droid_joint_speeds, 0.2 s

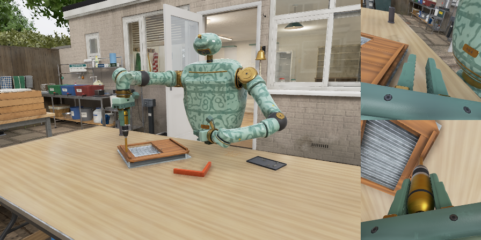R joints 104 11 -90 43 -126 112 75, 661 -148 953, 0 -1 -100, 98 18 0, 30. L joints 44 42 -54 93 164 -89 111, 382 83 874, -42 -90 -8, -91 42 0, 18. Torso joints 259. Base. Camera 1456 730 1182, -80 -56 -19, -57 82 -2

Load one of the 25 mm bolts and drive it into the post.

[0.00, 0.00, 0.00, 0.00, 0.00, 0.00, 0.00, 0.84, 0.00, 0.00, 0.00, 0.00, 0.00, 0.00, 0.00, 0.84, 0.000, 0.000, 0.000, 0.00]
